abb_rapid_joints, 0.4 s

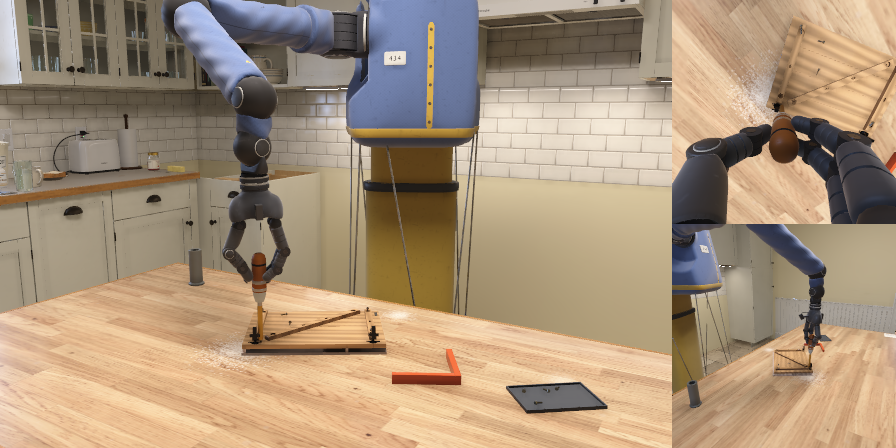R joints 93 36 -122 85 -60 7 26, 826 -307 183, -3 2 -100, -39 92 3, 18, tips 0 -25 175, 15 18 176, -15 14 176. Torso joints 901. Base. Camera 2032 17 523, -97 -13 -19, -13 99 0
MoveAbsJ [93.4,36.5,-122.5,85.1,-60.3,7.1,25.9], vmax, fine, tool0;
g_MoveTo 18.0;
Set_thumb [0.0,-24.8,174.7];
Set_index [15.2,17.9,176.5];
Set_middle [-15.2,13.6,175.9];
Set_torso [900.8];
Set_base [0.0,0.0,0.0];

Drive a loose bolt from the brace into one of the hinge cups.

MoveAbsJ [93.3,36.5,-122.5,85.1,-60.2,7.0,25.8], vmax, fine, tool0;
g_MoveTo 3.2;
Set_thumb [0.0,-5.2,167.3];
Set_index [15.2,-2.1,167.9];
Set_middle [-15.2,2.3,171.3];
